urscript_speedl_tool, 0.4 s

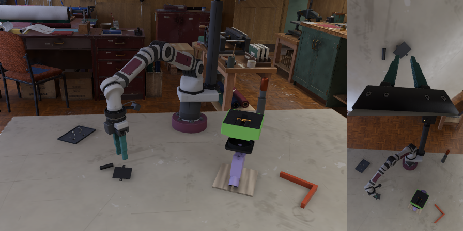R -160 573 964, 8 99 8, 61 1 -79, 31. Camera 674, 1 40 92, 100 -3 0

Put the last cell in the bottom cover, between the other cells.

speedl(in_tool([-0.076, -0.158, 0.093, -0.05, 0.12, 0.23]), a=5)
rq_move(156)
